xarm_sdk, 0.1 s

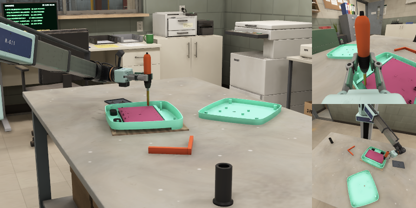R 762 435 151, 63 -78 1, -78 -63 0, 30. Base. Camera 56 -1239 473, 40 89 -23, 91 -41 -1
arm.set_servo_cartesian([762.4, 434.6, 150.9, -6.8, -89.7, 135.7])
arm.set_gripper_position(262)
base.move(0.0, 0.0, 0.0)

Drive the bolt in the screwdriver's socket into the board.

arm.set_servo_cartesian([762.3, 434.5, 148.0, 1.3, -89.8, 127.6])
arm.set_gripper_position(9)
